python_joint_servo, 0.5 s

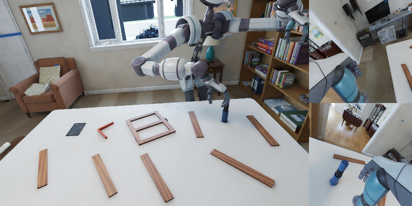R joints 25 69 -15 121 67 -58 1, 571 -355 194, 0 -1 -100, 84 54 0, 55, tips 21 20 153, 30 95 155, 6 95 154. L joints 103 46 -62 117 63 -98 61, 677 141 507, 0 0 -100, -100 0 0, 55, tips 22 -20 153, 30 -95 155, 6 -95 154. Torso joints 514. Base. Camera 1245 -1119 760, -79 38 -49, 47 88 -9
right.servo_j([0.444, 1.203, -0.256, 2.115, 1.177, -1.019, 0.025])
right.gripper.move(0.055)
right.move_thumb(0.021, 0.020, 0.153)
right.move_index(0.030, 0.095, 0.155)
right.move_middle(0.006, 0.095, 0.154)
left.servo_j([1.797, 0.803, -1.080, 2.038, 1.097, -1.710, 1.073])
left.gripper.move(0.055)
left.move_thumb(0.022, -0.020, 0.153)
left.move_index(0.030, -0.095, 0.155)
left.move_middle(0.006, -0.095, 0.154)
torso.move(0.514)
base.move(0.000, 0.000, 0.000)

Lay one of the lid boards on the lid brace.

right.servo_j([0.108, 1.373, -0.152, 2.036, 1.532, -0.752, -0.509])
right.gripper.move(0.035)
right.move_thumb(0.022, 0.035, 0.151)
right.move_index(0.030, 0.084, 0.153)
right.move_middle(0.006, 0.089, 0.153)
left.servo_j([1.646, 0.947, -1.096, 2.115, 1.015, -1.572, 1.042])
left.gripper.move(0.036)
left.move_thumb(0.022, -0.034, 0.151)
left.move_index(0.030, -0.084, 0.153)
left.move_middle(0.006, -0.089, 0.153)
